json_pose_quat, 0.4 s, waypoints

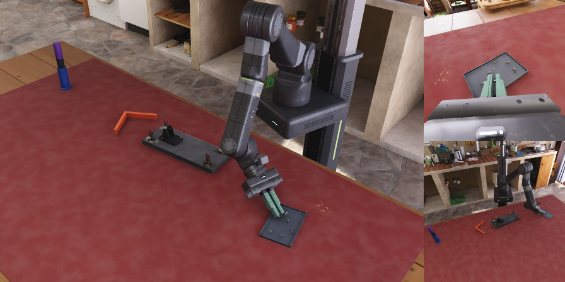R 440 436 26, -4 84 -53, 100 4 -1, 6. Base. Camera 1079 1170 971, -40 -70 -59, -87 50 0
{"arm": {"position": [0.440, 0.436, 0.026], "rotation": [0.350, -0.608, -0.631, -0.332], "gripper": 0.006}, "base": [0.000, 0.000, 0.000]}

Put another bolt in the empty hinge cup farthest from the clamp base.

{"arm": {"position": [0.437, 0.396, 0.080], "rotation": [0.315, -0.619, -0.652, -0.303], "gripper": 0.000}}
